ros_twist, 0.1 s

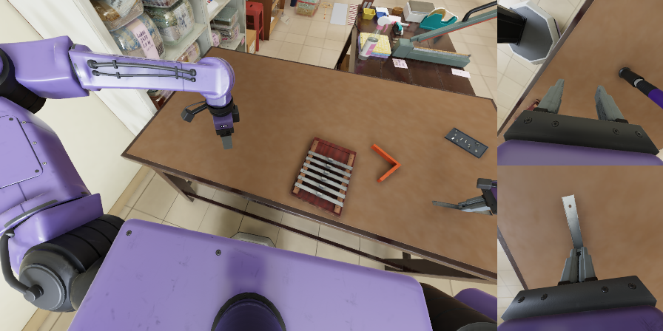R 406 -703 62, 0 0 -100, 100 -1 0, 7. L 440 148 202, 1 0 -100, 92 38 1, 59. Base. Camera 114 12 643, 47 9 -88, 19 -98 0

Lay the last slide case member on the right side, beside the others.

right_twist: {linear: {x: 0.076, y: 0.199, z: 0.005}, angular: {x: 0.07, y: 0.01, z: -0.15}}
right_gripper: {position: 0.000}
left_twist: {linear: {x: 0.138, y: 0.059, z: 0.096}, angular: {x: -0.03, y: 0.06, z: 0.70}}
left_gripper: {position: 0.059}
cmd_vel: {linear: {x: 0.000, y: 0.000}, angular: {z: 0.00}}
